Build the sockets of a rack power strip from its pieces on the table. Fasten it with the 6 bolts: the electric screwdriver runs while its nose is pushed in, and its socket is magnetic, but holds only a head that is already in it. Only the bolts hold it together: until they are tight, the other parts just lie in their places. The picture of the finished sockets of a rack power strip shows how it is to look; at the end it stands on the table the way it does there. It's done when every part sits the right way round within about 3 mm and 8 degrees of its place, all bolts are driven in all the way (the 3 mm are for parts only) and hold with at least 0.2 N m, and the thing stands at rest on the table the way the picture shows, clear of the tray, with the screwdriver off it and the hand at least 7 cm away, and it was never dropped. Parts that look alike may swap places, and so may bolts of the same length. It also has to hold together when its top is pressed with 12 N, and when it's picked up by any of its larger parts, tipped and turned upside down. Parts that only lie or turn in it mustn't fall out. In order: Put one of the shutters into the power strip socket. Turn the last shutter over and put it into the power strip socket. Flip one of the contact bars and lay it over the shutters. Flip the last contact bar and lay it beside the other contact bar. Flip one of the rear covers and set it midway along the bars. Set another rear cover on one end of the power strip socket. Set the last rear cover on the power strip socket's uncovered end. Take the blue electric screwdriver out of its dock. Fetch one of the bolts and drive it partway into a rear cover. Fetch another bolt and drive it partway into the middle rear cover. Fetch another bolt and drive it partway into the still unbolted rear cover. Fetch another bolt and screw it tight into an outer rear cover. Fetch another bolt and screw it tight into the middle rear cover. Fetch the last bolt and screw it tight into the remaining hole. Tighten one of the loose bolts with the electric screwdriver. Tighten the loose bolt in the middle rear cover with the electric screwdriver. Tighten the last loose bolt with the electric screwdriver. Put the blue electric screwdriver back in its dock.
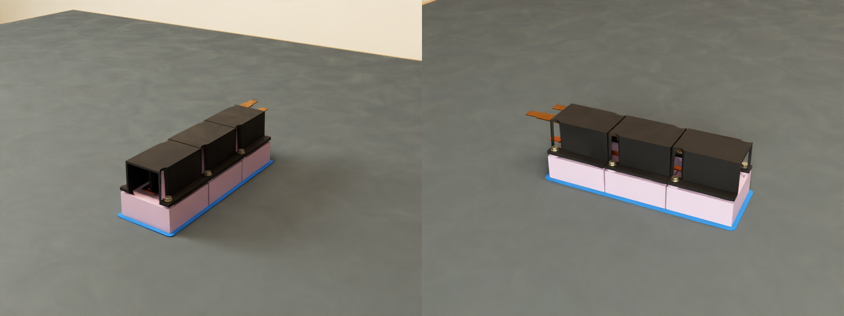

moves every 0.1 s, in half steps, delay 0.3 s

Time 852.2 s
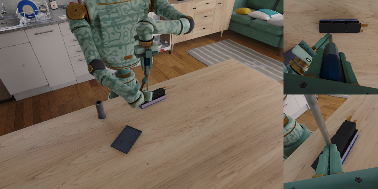C539 R498664459528551581595500468002e433623464 L499626458499600500594501533029e554587504

hold
hold
hold
hold
hold
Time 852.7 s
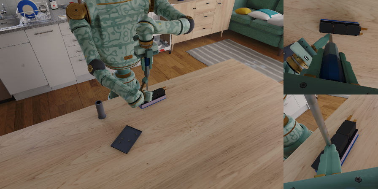C539 R498664459528551581595500468000e433623464 L499626457499600501592501539028e554586504

hold
R500500502 L500498500498500498500
hold
L500496500
hold
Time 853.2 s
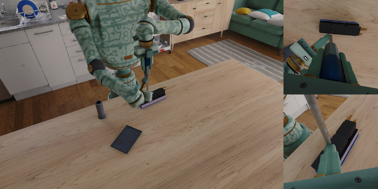C539 R498664459528552581595500468000e433623464 L499626458499600501592500539029e554586504

hold
hold
hold
hold
hold
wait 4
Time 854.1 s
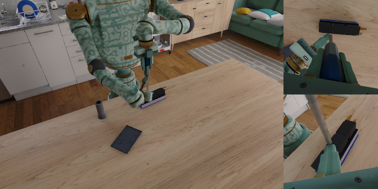C539 R498664459528551581595500468000e433623464 L499626458500600501592500539029e554586504

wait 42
R500498502500500500514
R500498502500500500510
hold
R498500502
R496496496 L500494500
R494488484 L500490500
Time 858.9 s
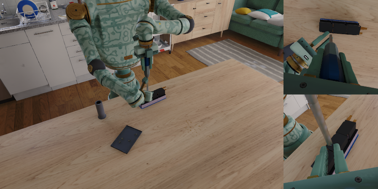C539 R498664459528551581595500468010e433623464 L499626457499600500592500539029e554586504

R485484476498504500500 L502492502500498500500
R471488475496514500500e460518501 L506502504500492500500
R462500483494524502500 L510516504500486500500
R458516501492530504500 L514526504500484500500
R464526519494528502500 L514532504500484500500
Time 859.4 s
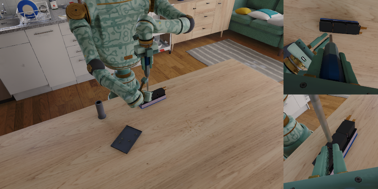C539 R497662456529552581594500467010e432622463 L499625457499600500592500540029e554585504

R483534528496520502500 L512536504500488500500
R501532528498512502500 L506532502500494500500
R510522522 L502522502
R508510514 L500512502
R502504508
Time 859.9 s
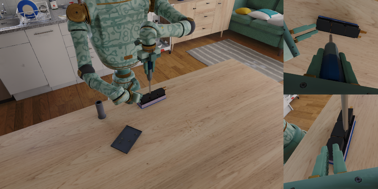C539 R488667457544557569584500446010e415634471 L503633458499600500586500551029e556590507

hold
hold
hold
hold
hold
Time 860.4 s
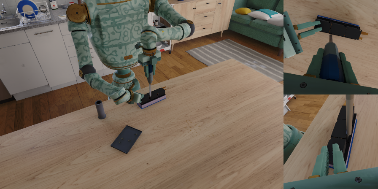C539 R490670461546557568583500444010e415636475 L503637458499600500585500552029e556593508

hold
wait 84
L498500500
L500502500
L500506500
L500508500
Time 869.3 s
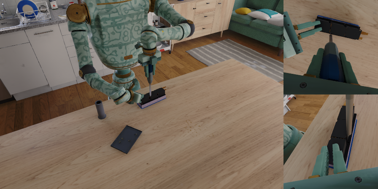C539 R490670461546557568583500444010e415636475 L503636458499600500585500552029e556593507

L498508500
L498508502
L498510502
L500510502
L500508502
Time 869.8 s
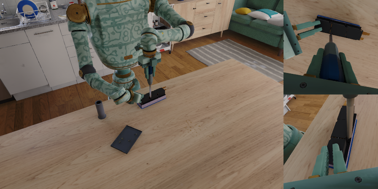C539 R490670461546557568583500444010e415636475 L503639458499600500585500552029e556595508

L500508502
L498508502
L498508502
L498504502
L500502502
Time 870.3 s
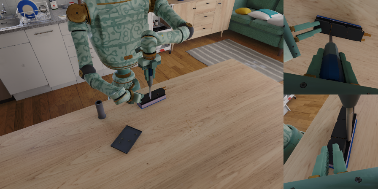C539 R490670461546557568583500444010e415636475 L503642458499600500585501552029e555597509

L500500502
L500500502
L498500500
L498500500
hold
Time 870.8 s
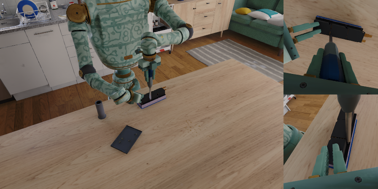C539 R490670461546557568583500444010e415636475 L503644458499600500585500552029e555598509

L500500500
L500500500
L500500500
L500500502
L500500502
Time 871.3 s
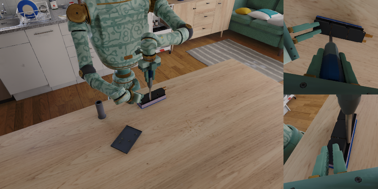C539 R490670461546557568583500444010e415636475 L503645458499600500586500552029e555599509

L500500502
L500502500
hold
L500500502
L500498502
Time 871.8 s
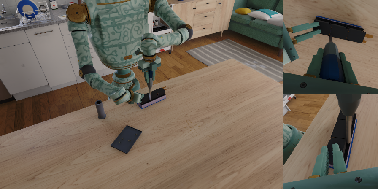C539 R490670461546557568583500444010e415636475 L503645458499600500586501552029e555599509

hold
hold
hold
hold
hold
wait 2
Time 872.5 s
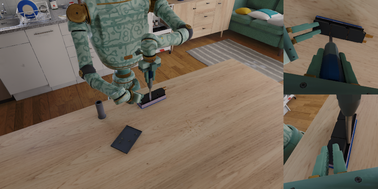C539 R490670461546557568583500444010e415636475 L503645458499600500585501552029e555599509

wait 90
L500500500
hold
L500500498
hold
hold
hold
L500502502
L500504502
L498510502
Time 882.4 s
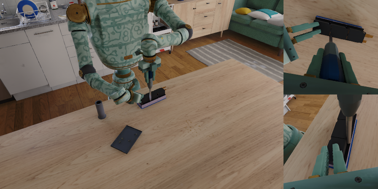C539 R490670461546557568583500444010e415636475 L503646458499600501586500552029e555599509

L500512500
L500510500
hold
hold
hold
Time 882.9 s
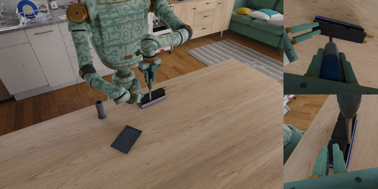C539 R490670461546558568583500444010e415636475 L503646458499600501585500552029e555600509

hold
hold
hold
hold
hold
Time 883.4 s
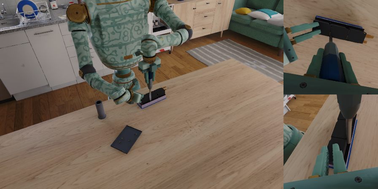C539 R490670461546557568583500444010e415636475 L503647458499600501585500552029e555600509

hold
hold
R500502500
R500506500
R500508500
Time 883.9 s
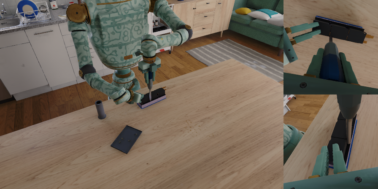C539 R490670461546557568583500444010e415636475 L503647458499600501585500552029e555600509

R500508500
R500508500
R500506500 L500502500
L500496500
R500506500 L500496500
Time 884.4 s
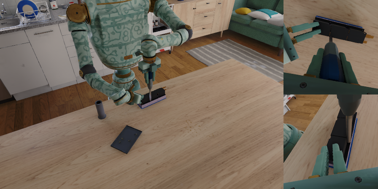C539 R490672461546557568583500444010e415637475 L503647458499600501585500552029e555600509

hold
hold
hold
hold
hold
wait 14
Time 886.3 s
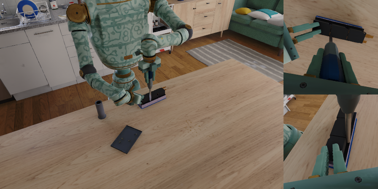C539 R490672460546557568583499444010e416636475 L503646458499600500585500552029e555600509

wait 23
L498498500
L498496500
L498490500
L500484500
L500480498
L500482498
R494498496 L500482498
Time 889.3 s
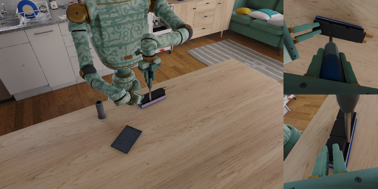C539 R490672460546557568583499444010e416636475 L503645458499600500585500552029e555599509

R490490488 L502480500
R483478474498502504500 L500476502
R469472461496506506500 L500470502
R455484449490512512500 L498472502
R445500439486518520500e462490483 L498478502
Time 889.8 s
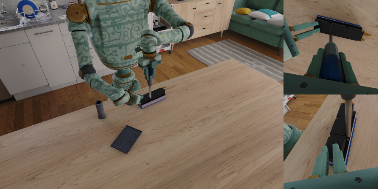C539 R489671458546557568583500444010e415636474 L503640458499600500585501552029e556596508

R441510435485522524500 L500486502
R440512433485522524500
R440510433483522524500e470488485
R436510433483522526500 L498498500
R437512437485522526500
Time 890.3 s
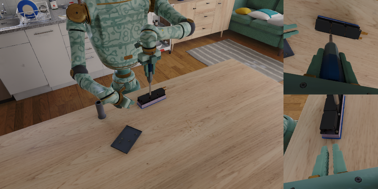C539 R475669443544571554573506432010e406633468 L503635458499600500586500552029e557591507

R439512435485522524500
R438510433483522524500e482488488
R438510433483522526500
R439510435483522526500
R439508435483522524500
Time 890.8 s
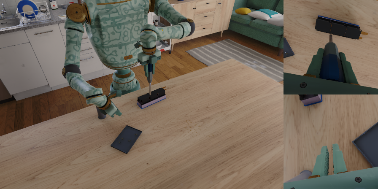C539 R459672425535587534556510417010e397629464 L503635458499600500585500552029e556591507

R439506435483524524500
R437504435483524526500
R437504435483522526500
R436504433483522524500
R447504445484518520500
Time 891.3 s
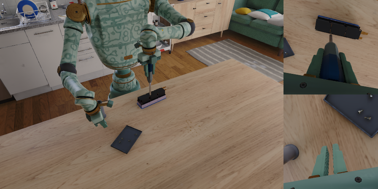C539 R443675407518597514534507406010e394624460 L503635458499600500586500552029e556591507

R463504461488512516500
R480502478494508510500
hold
R498498500498500500500
hold
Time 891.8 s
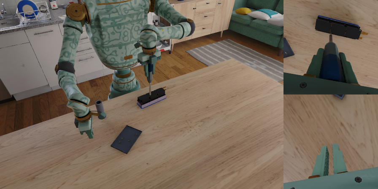C539 R429676393501600501518500402010e394620455 L503635458499600500585500552029e556591507

hold
hold
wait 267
R502498502500498500500
R506498502500490500500
R508498502500480500500
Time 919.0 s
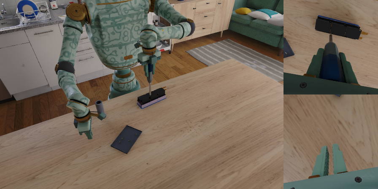C539 R429676392500600500517500402010e394620455 L503635458499600500585500552029e556591507

R510498502500470500500
R514500504500464500500
R516500504500462500500
R516500504500462500500
R514498504500464500500
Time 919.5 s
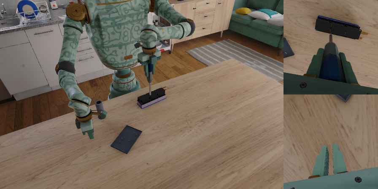C539 R431676393500600500534500406010e395619455 L503635458499600500585500552029e556591507

R514498506500462500500
R514498504500462500500
R514498504500462500500
R514498504500464500500
R514500506500464500500
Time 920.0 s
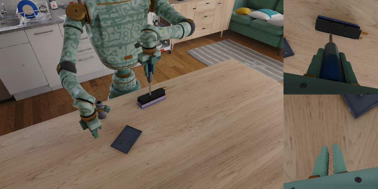C539 R434676394500600500562500422010e397619454 L503635458499600500585500552029e556591507

R514500506500462500500
R514498504500462498500
R514498504500462498500
R514498506500462500500
R516498504500464500500
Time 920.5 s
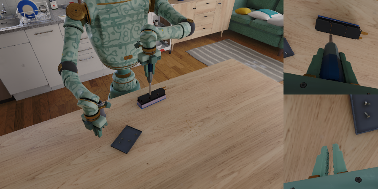C539 R438676394500600500588500452010e398619454 L503635458499600500585500552029e556591507

R516498504500464500500
R514498504500462500500
R514498504500462500500
R514498504500462500500
R514498506500462500500
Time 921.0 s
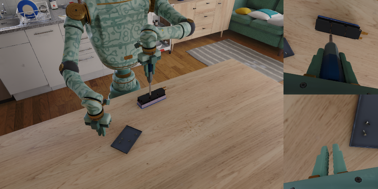C539 R442676395501600500599500485010e400618453 L503635458499600500585500552029e556591507

R514498506500464500500
R514500504500464500500
R514500504500462500500
R514498504500462500500
R514498504500462500500
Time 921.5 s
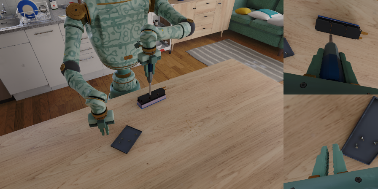C539 R446676396500600500598500521010e403618453 L503635458499600500585500552029e556591507

R514500504500464500500
R516500504500464498500
R514498504500464498500
R510498504498472500500
R506498504498482500500
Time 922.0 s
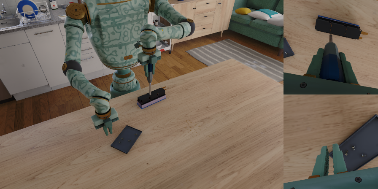C539 R450676396500600501585499553010e405617452 L503635458499600500585500552029e556591507

R502498502500492500500
hold
hold
hold
hold
